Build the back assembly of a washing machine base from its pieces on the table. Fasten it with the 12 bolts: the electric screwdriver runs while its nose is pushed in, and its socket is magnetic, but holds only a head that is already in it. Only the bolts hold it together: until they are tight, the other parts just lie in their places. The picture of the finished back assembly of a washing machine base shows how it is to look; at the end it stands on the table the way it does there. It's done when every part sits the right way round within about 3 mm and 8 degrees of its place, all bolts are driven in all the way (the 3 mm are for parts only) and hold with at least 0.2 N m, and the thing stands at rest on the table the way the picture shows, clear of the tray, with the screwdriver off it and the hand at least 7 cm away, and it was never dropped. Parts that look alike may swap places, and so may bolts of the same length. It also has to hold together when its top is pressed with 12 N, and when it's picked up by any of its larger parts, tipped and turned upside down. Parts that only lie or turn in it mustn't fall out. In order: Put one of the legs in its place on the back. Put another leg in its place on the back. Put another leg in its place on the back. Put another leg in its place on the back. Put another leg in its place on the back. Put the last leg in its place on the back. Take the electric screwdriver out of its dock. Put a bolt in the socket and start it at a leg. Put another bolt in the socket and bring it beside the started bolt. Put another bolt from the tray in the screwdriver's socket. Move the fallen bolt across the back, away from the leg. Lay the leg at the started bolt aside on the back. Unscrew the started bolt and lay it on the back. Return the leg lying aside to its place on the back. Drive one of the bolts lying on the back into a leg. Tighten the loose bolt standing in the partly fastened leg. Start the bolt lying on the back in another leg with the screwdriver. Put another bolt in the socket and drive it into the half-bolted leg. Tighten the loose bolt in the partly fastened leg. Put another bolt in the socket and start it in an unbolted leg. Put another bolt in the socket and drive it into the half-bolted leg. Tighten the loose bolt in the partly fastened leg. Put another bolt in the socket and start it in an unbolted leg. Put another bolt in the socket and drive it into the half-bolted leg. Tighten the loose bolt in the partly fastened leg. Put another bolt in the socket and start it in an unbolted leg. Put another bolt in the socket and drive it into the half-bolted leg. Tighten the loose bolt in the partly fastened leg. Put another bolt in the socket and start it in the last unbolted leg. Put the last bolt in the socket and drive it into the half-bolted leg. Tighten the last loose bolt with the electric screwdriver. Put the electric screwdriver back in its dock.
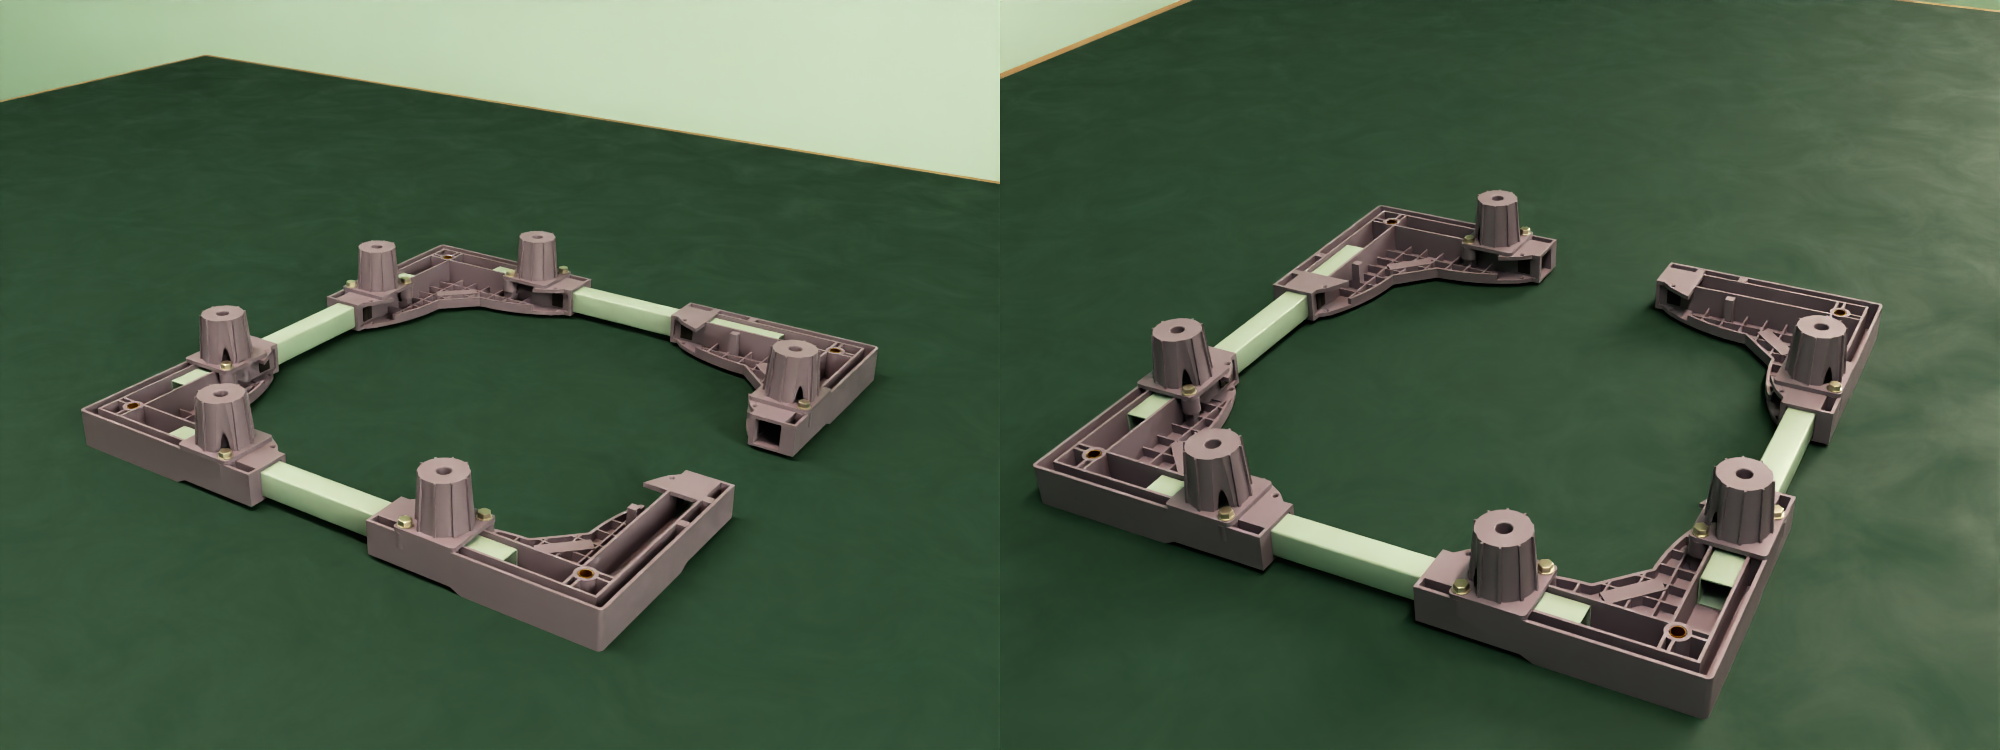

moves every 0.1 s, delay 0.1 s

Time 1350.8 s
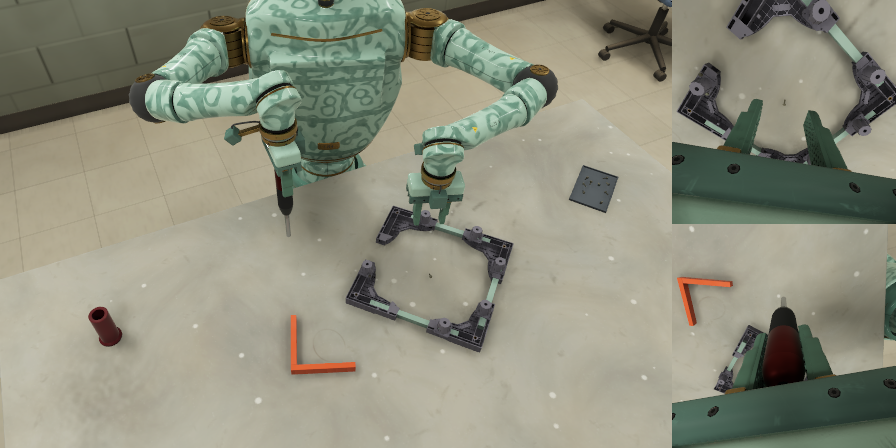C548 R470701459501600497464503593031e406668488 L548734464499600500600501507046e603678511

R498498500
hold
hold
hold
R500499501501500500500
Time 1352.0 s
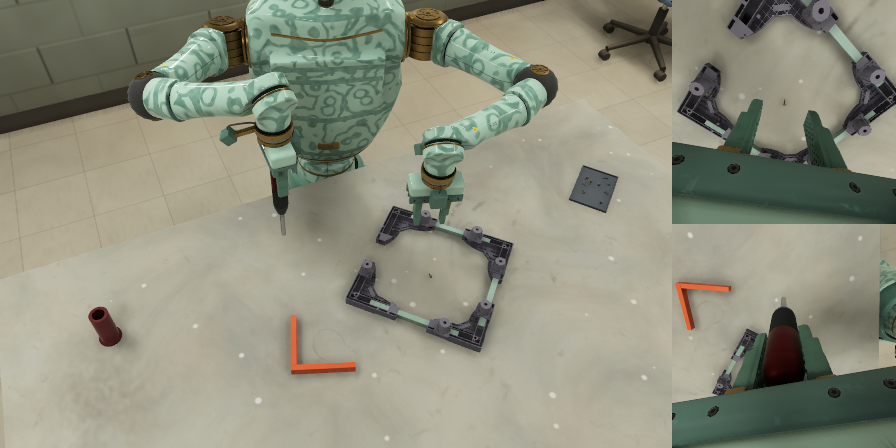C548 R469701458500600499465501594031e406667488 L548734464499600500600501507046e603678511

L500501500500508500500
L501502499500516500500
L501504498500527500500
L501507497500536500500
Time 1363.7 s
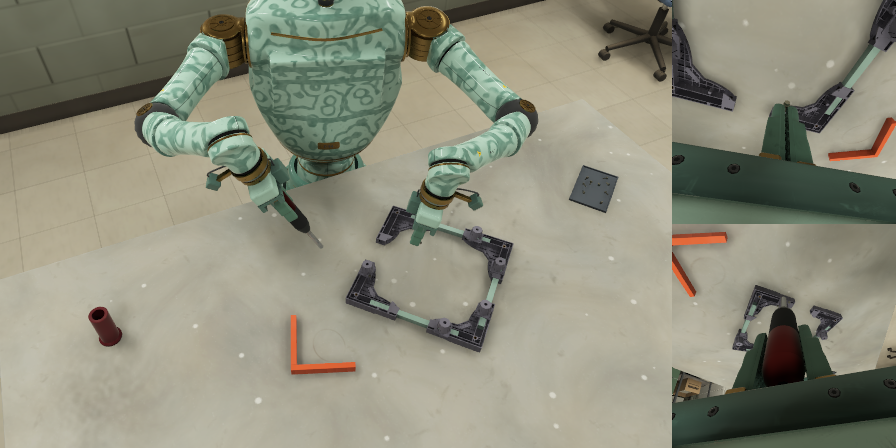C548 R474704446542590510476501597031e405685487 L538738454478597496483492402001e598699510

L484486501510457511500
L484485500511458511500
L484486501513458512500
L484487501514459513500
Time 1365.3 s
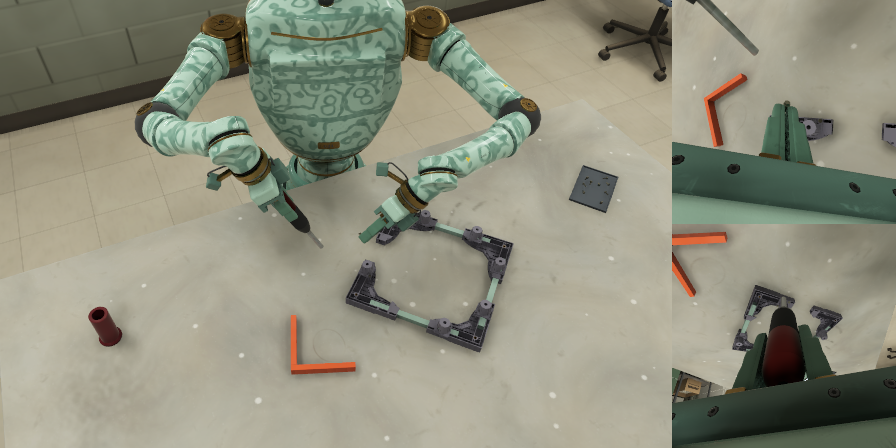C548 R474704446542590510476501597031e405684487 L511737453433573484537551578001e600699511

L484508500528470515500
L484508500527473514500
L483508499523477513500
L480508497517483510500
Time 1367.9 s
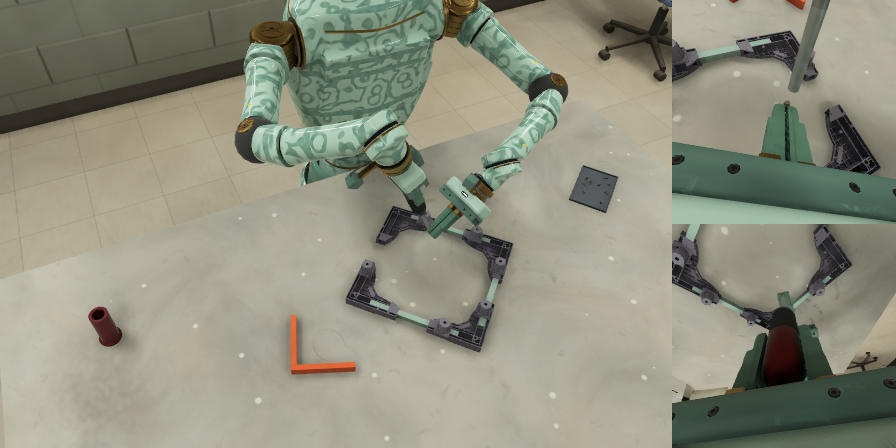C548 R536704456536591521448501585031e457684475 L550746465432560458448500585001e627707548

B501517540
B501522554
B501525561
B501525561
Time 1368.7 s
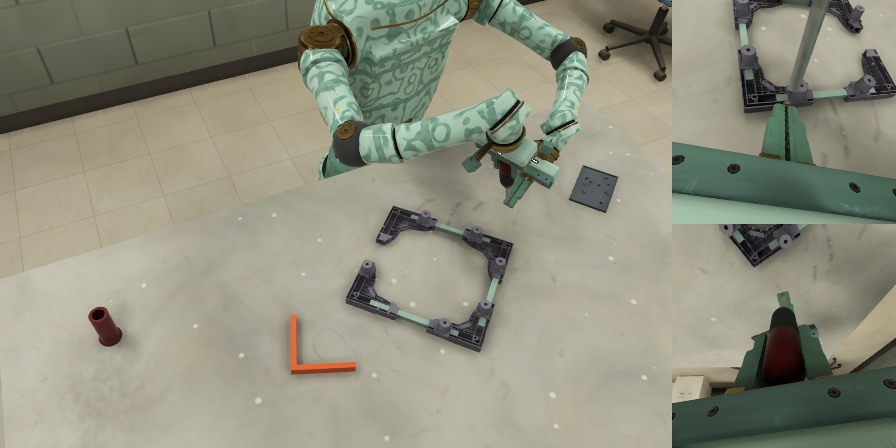C548 R590705477529591531426501567031e508684473 L601746490446560441426500567001e651707591

hold
hold
hold
hold
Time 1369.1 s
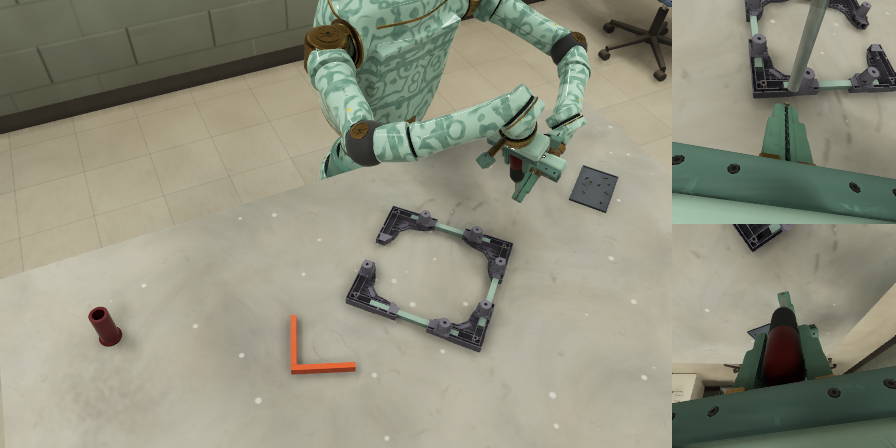C548 R593704479529590532424501566031e513685473 L604746492448560440424500565001e653707595

hold
hold
hold
hold
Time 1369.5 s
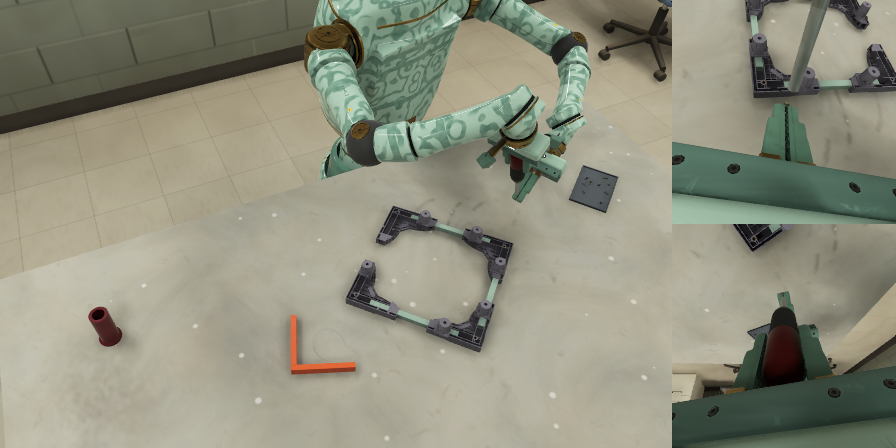C548 R593704479529590532424501566031e513685473 L605746492448560440424500565001e653707595

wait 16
R499500500
R499503500
R499505500
R500505500
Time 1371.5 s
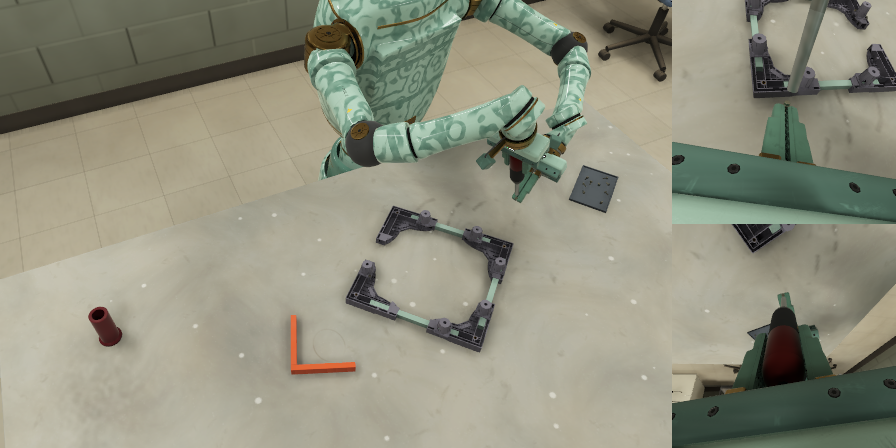C548 R593705479529590532424501566031e513685473 L605746492448560440424500565001e653707595

R500504501
R501503502
R500502502
R500501502
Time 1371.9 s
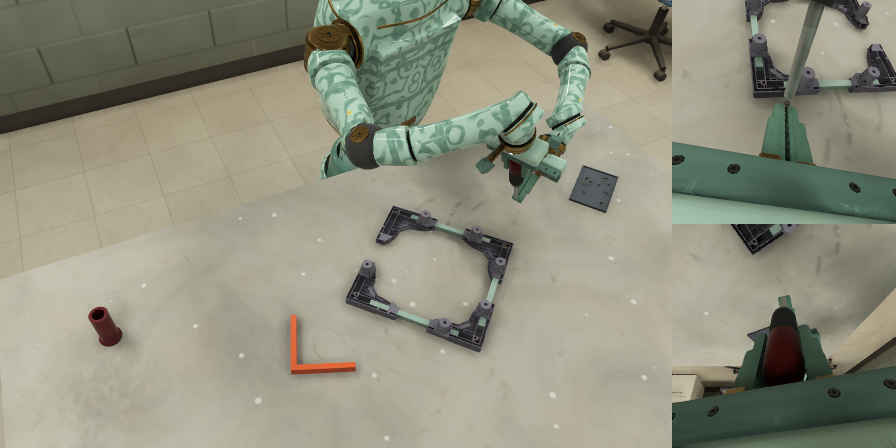C548 R594708479529590532424501566031e513687474 L605746492448560440424500565001e653707595

R500501502
R501501502
hold
hold
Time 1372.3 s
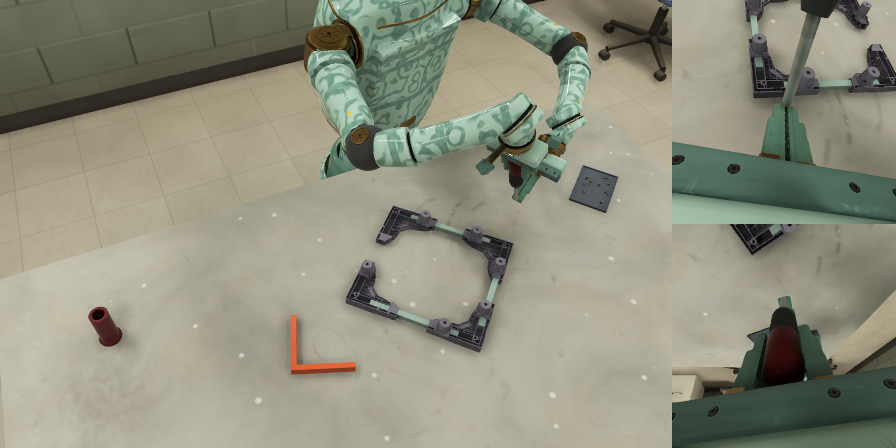C548 R594709480529590532424501566031e513688474 L605746492448560440424500565001e653707595

hold
R499498501500501500500
R499498501501504501500
R498499501503508503500
R498499500505516505500
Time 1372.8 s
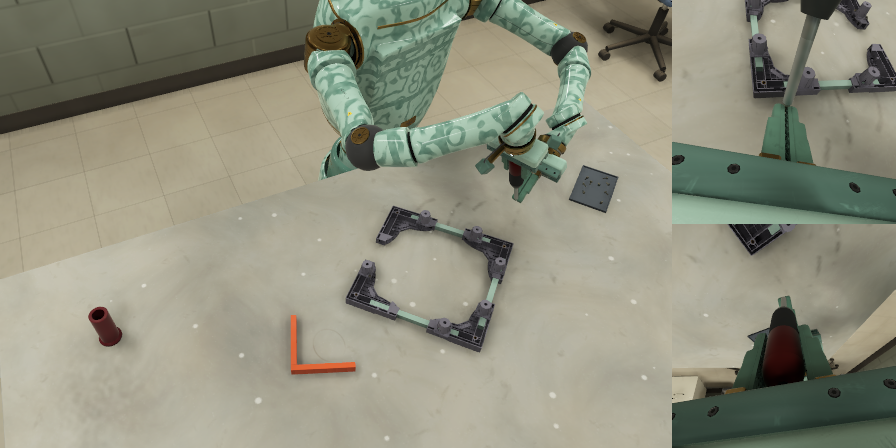C548 R594709480529590531426500568031e512687474 L605746492448560440424500565001e653707595

R499499499507522508500
R500498500508525509500
R501498501508526509500 L500498501
R500498501508526510500
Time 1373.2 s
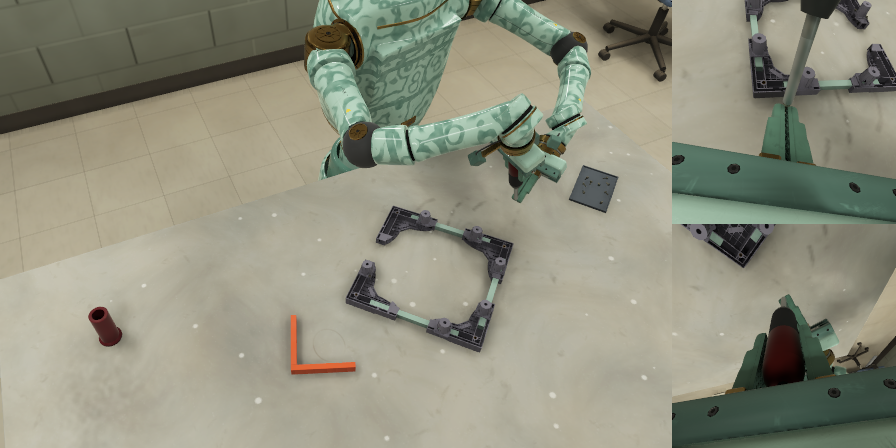C548 R594709480529590532451486586031e511685473 L605746492448560440424500565001e653707595

R500499501508527509500
R499499500508527509500
R499499500508527509500
R499499500508527509500
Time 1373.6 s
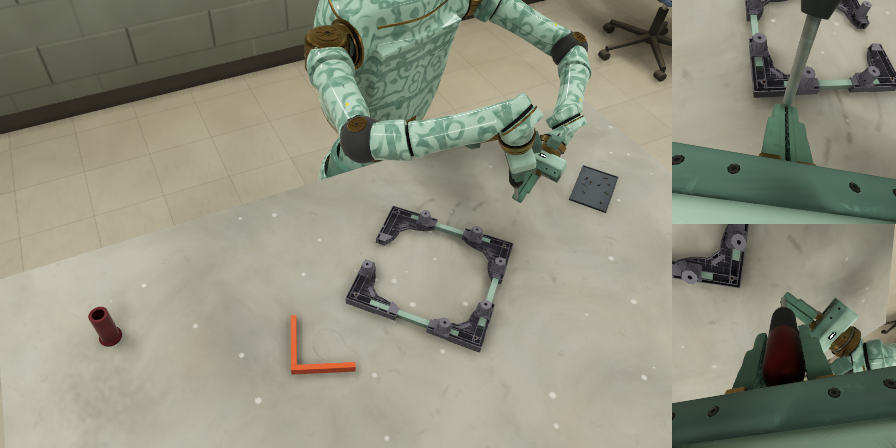C548 R594709480529591531492470595031e510681473 L605746492448561440424500565001e653707595

R499500500508527509500
R500499500508526510500
R500499501508526510500
R499499501507527509500
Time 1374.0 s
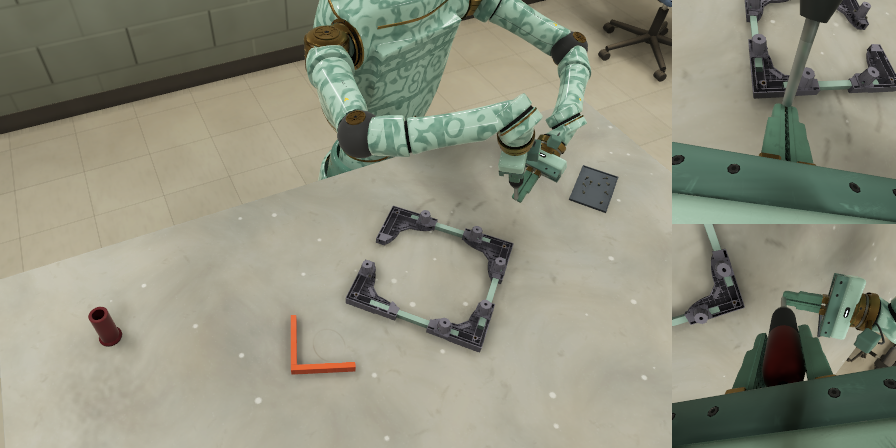C548 R594710479528591531535460585031e509677472 L604746492448560440424500565001e653707595

R499499501507527509500
R499499500507525509500
R499499500506522508500
R499499500505517506500
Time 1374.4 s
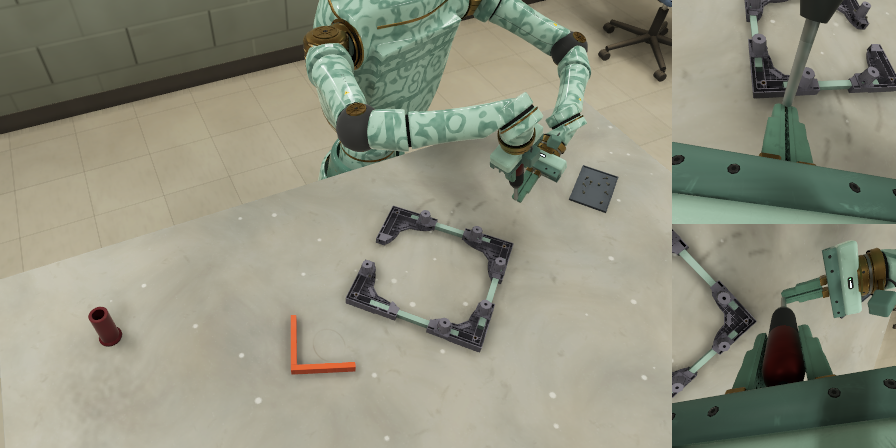C548 R594710479528591531570459559031e508673473 L605746492448560440424500565001e653707595

R499499500503511504500
R499499501501505502500
hold
hold
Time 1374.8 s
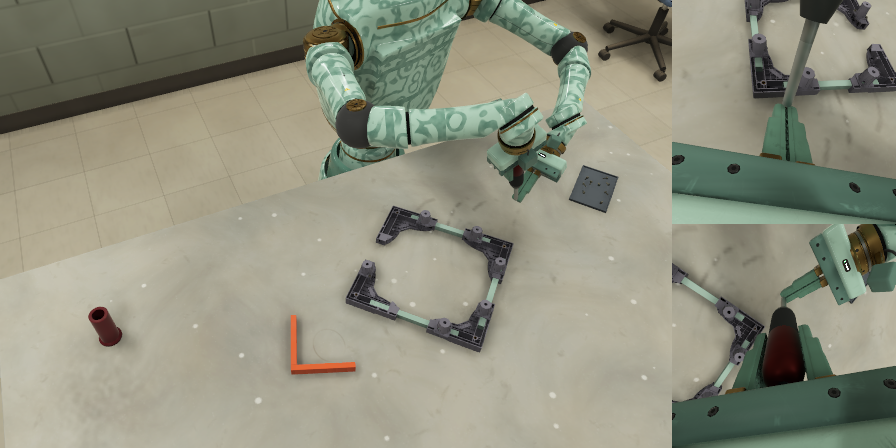C548 R594710479528591531582461543031e507672473 L605746492448560440424500565001e653707595

hold
hold
hold
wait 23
L500500500500500500540
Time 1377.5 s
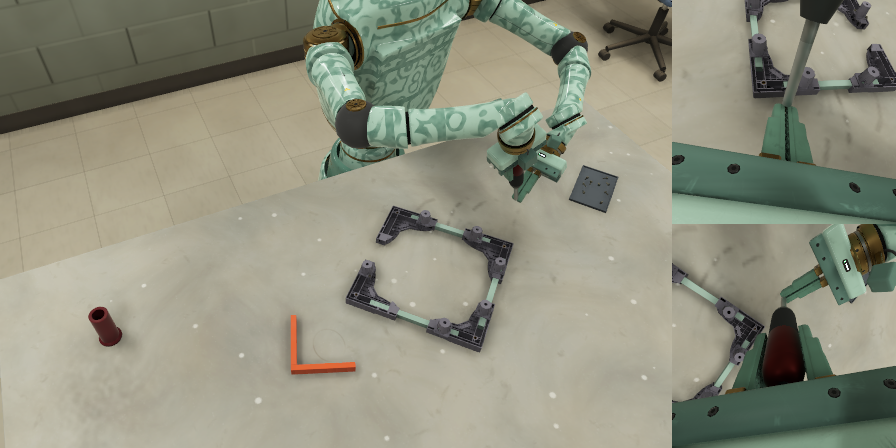C548 R594710479528591531581461543031e507672473 L605746492448561440424500565001e653707595

L500500500500500500540
L499500501500500500535
L499499501
hold
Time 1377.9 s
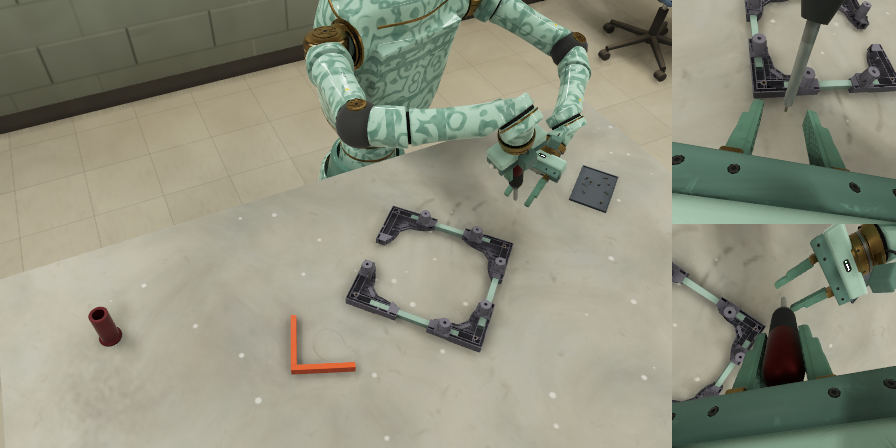C548 R594710479527591530582462543031e508672473 L604746492448561440424500565045e653707595

hold
hold
hold
hold
R499496500 L501498502
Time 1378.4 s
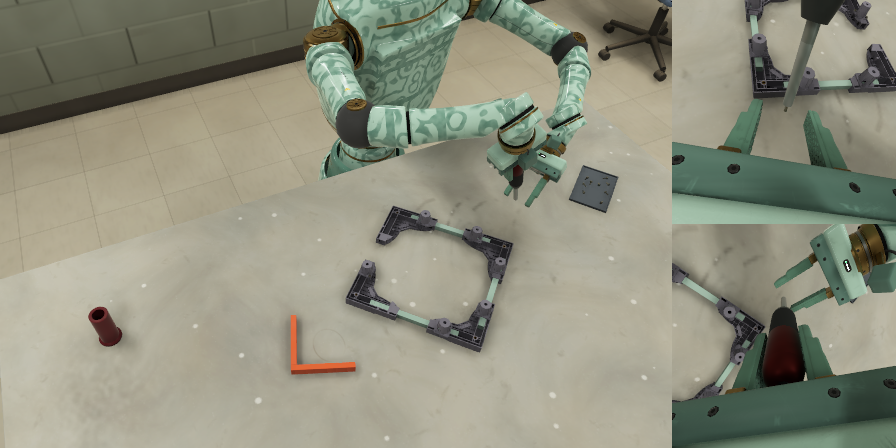C548 R594710479527591530582461543031e508672473 L605746492448561440424500565045e653707595

R498493499 L504495505
R495491499500501500500 L508491509499501499500
R490489500499501501500 L511488513498503497500
R483490504497501503500 L516489515496507491500
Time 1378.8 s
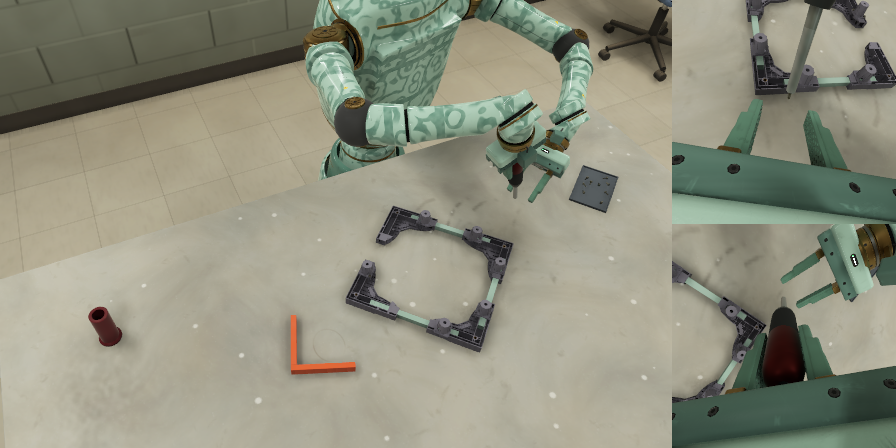C548 R593708479527592530582462542031e507671473 L607744495448561440425502566045e654706597

R476492508495502505500 L520493517493513485500
R470497511494503507500 L522500517490521478500
R466501514493503508500 L523506515488527472500
R463504516492503509500 L524508514487530470500
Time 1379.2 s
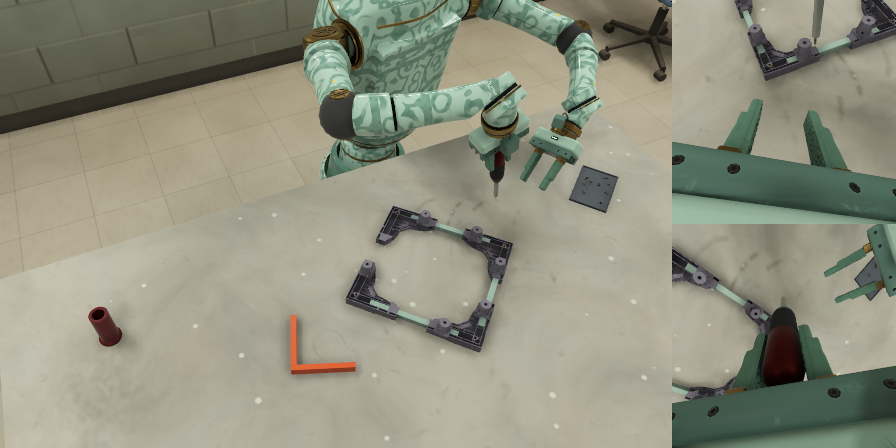C548 R582706482520596521586472542031e500666472 L617742502451567444447528580045e657704603

R462505517492504509500 L525508514487532470500
R464505518492504509500 L525507514488533471500
R466506518492504509500 L525507514489534472500
R470508516493503508500 L526507514489536473500
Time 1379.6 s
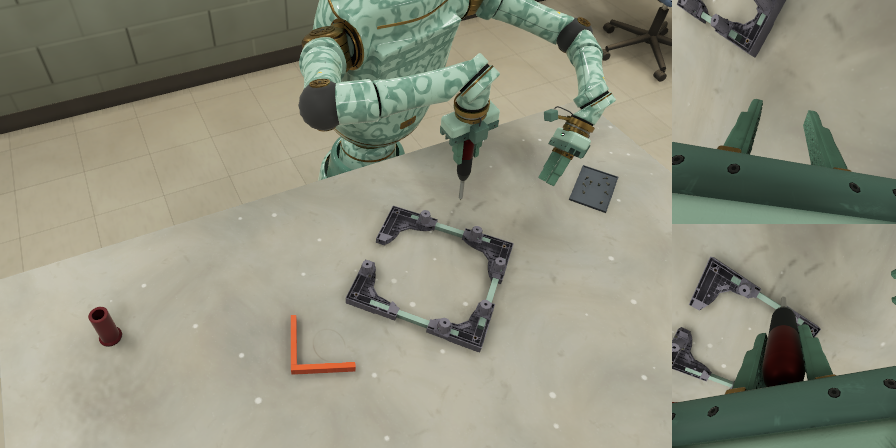C548 R566709490508599507591489539031e490661473 L628746508458578452509555583045e658703605

R475511512494503506500 L525508513490537474500
R483513508496502505500 L526508513491538474500
R490513504498501503500 L525508513493539476500
R495511502 L525508514494540477500
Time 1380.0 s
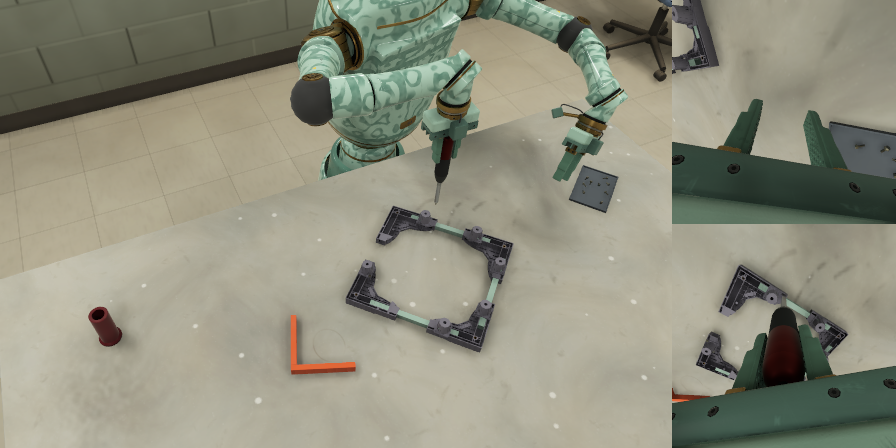C548 R557714494500600499593500536031e487658474 L640749513466586462570550551045e658703607

R499507501 L524507514494540478500
R500503501 L524507514495541479500
L525508513497541481500
L525508513498542482500
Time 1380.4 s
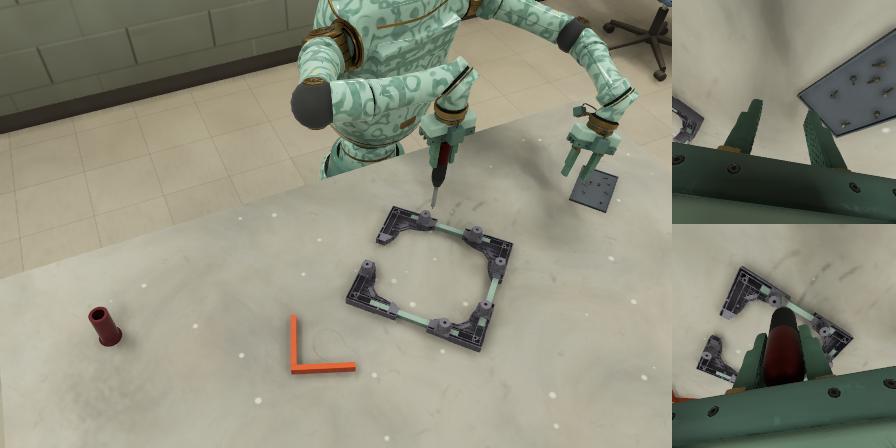C548 R556717494500600499593501536031e487660473 L650752519475593473597524493045e658703607

L526507514499543483500
L526507515500544484500
L526506514500544485500
L526506514502544487500
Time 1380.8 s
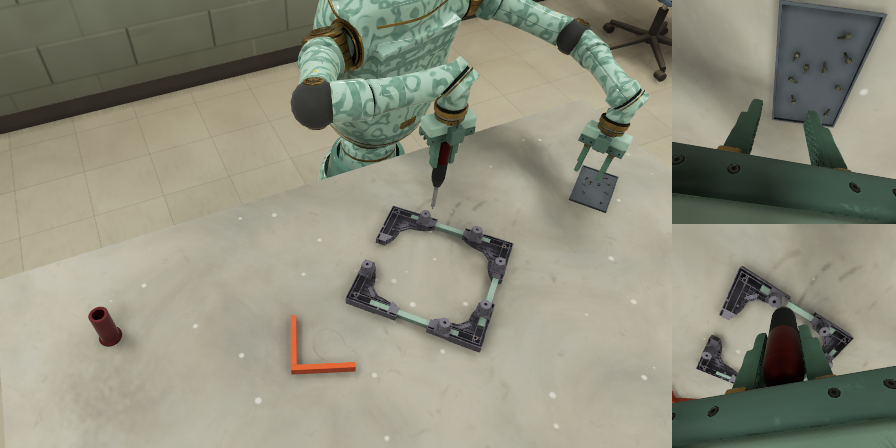C548 R556717494500600499593501536031e487660473 L661756525485598485575501434045e657704605

L526506514503545488500
L524505513504542490500
L521506512504538492500
L516504510503529494500
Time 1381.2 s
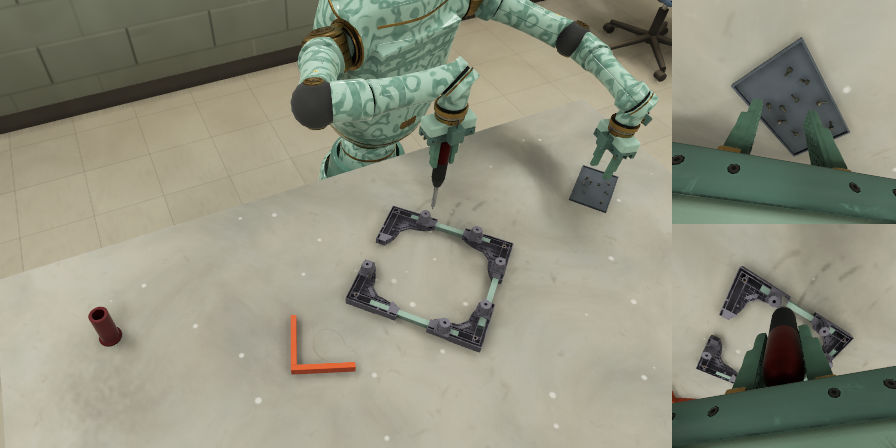C548 R556717494500600499593501536031e487660473 L672759531495600497519498402045e657704604

L510502507503519496500
L506500504502510497500
hold
hold
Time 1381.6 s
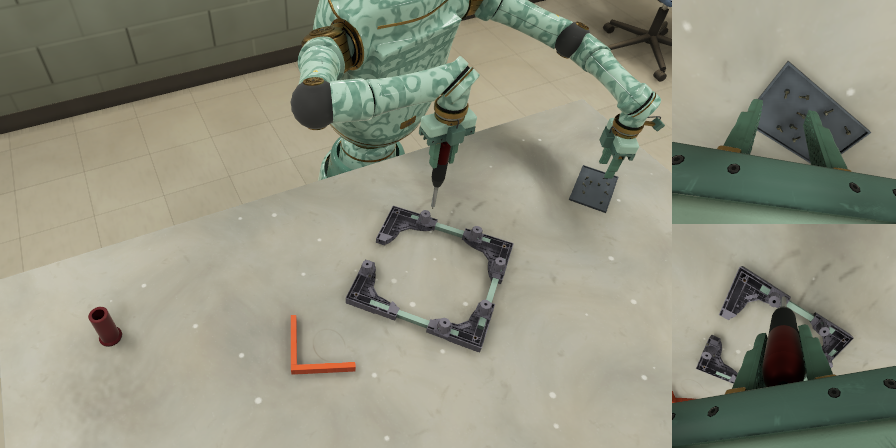C548 R556717494500600499593501536031e487660473 L676760533500600501493501400045e656705603

L499500501500500500500
hold
hold
L500499500
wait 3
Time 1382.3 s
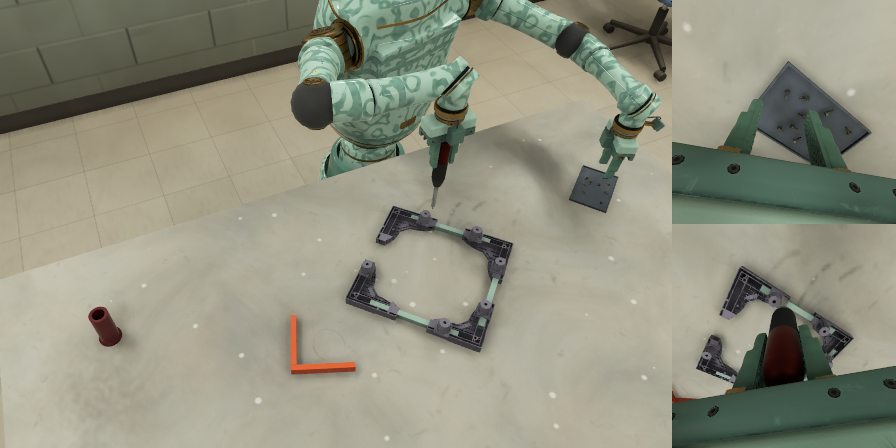C548 R556717494500600499593501536031e487660473 L676760533500600501493501400045e656705603

hold
hold
hold
hold
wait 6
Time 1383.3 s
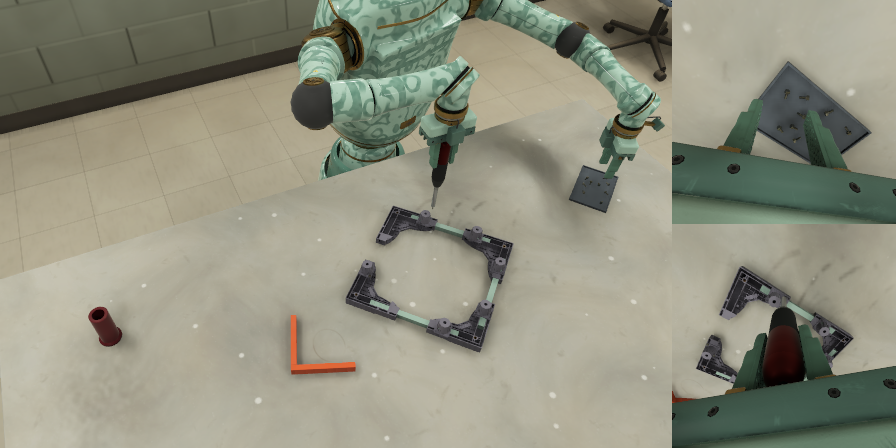C548 R556717494500600499593501536031e487660473 L676760533500600501493501400045e656705603

hold
hold
hold
hold
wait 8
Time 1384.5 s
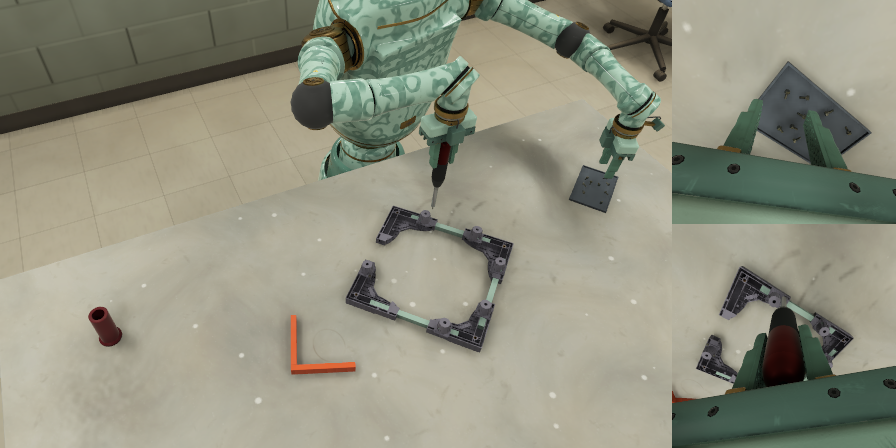C548 R556717494500600499593501536031e487660473 L676760533500600501493501400045e656705603

hold
hold
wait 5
R499500500
R499502499
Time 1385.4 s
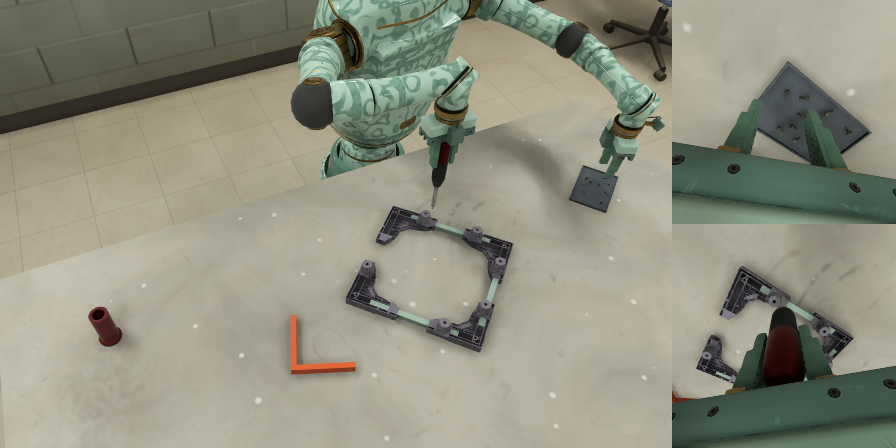C548 R556717494500600499593501536031e487660473 L676760533500600501493501400045e656705603

R499503498
R499503498
R499503500
R500503501
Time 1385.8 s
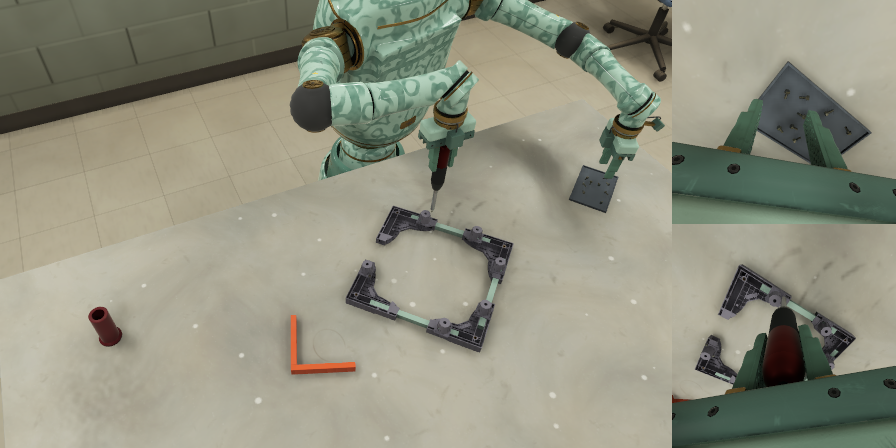C548 R556719493500600499593500536031e486662473 L676760533500600501493501400045e656705603

R500503501
R499503500
R499503500
R499504500
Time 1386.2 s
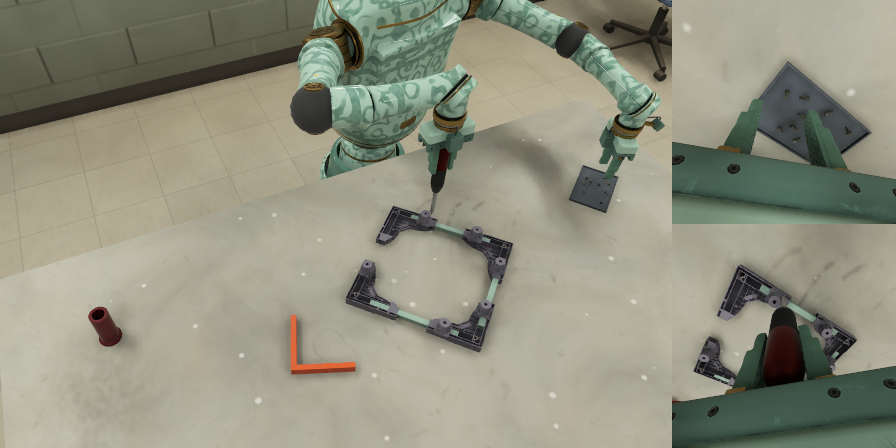C548 R556721493500600499593500536031e486663473 L676760533500600501493501400045e656705603

R499504500
R499503501
R499503501
R499503500
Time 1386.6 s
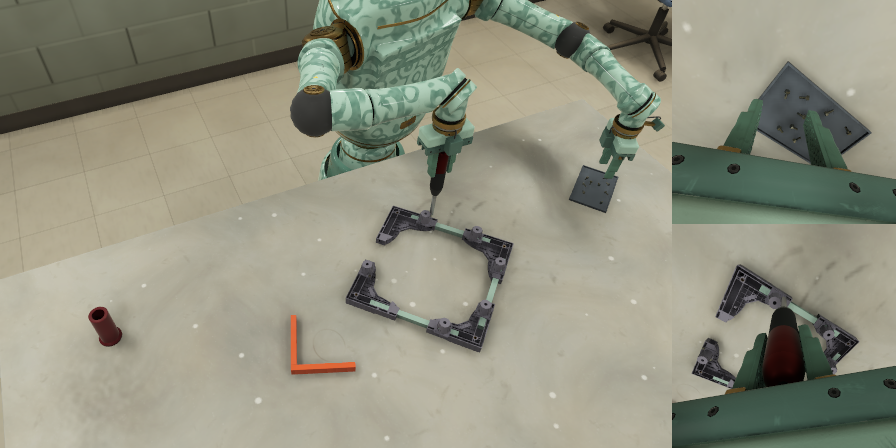C548 R556723493500600499593501536031e486664472 L676760533500600501493501400045e656705603

R500503500
R500503501
R499503501
R499503501
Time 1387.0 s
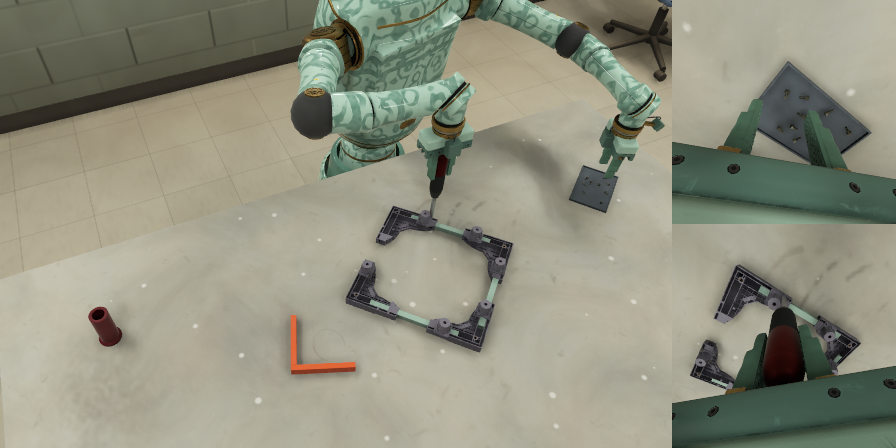C548 R556726493500600499593500536031e486665472 L676760533500600501493501400045e656705603

R500502501
R500499500
hold
hold
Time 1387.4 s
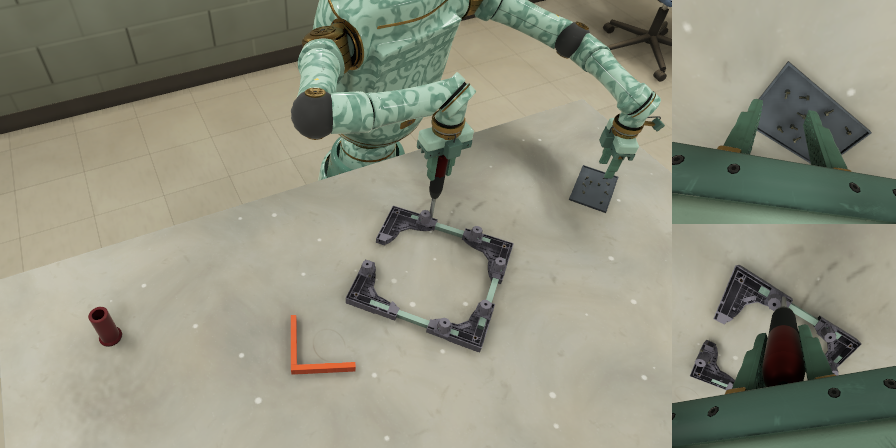C548 R556726493500600499593501536031e487665472 L676760533500600501493501400045e656705603

R499499501
hold
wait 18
R499498503
hold
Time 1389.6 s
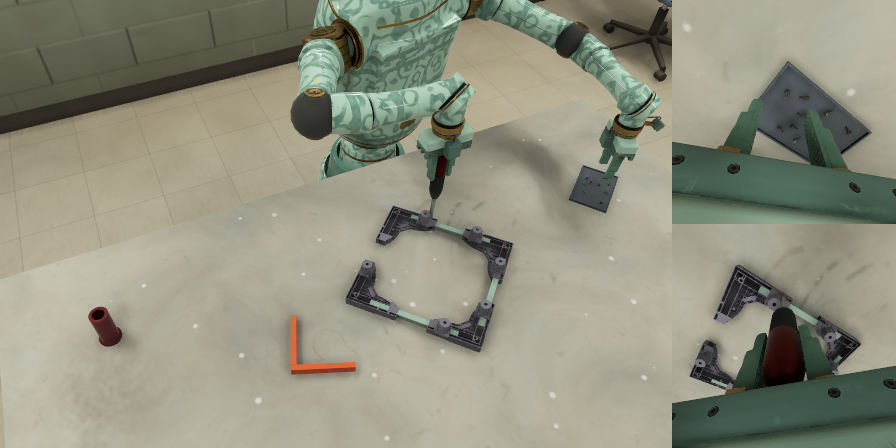C548 R556726493500600499593500536031e486666472 L676760533500600501493501400045e656705603

R499499502
R499499500
R500499499
hold
